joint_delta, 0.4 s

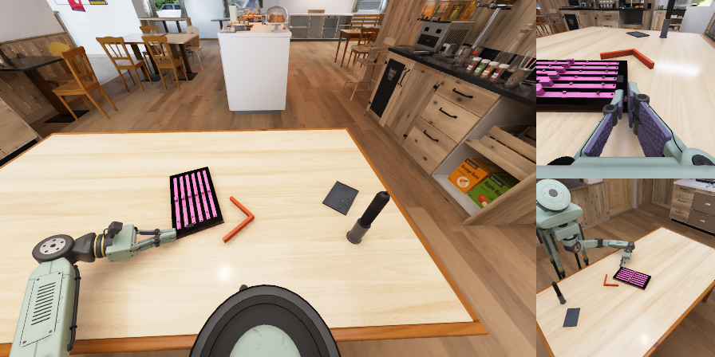R joints -111 65 83 86 44 97 88, 525 302 35, 35 -88 -33, -93 -37 0, 6. Torso joints 595. Base. Head -2 45. Camera 237 -3 567, 71 -2 -71, -4 -100 0

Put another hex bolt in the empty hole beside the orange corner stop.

R483595494629591435408498
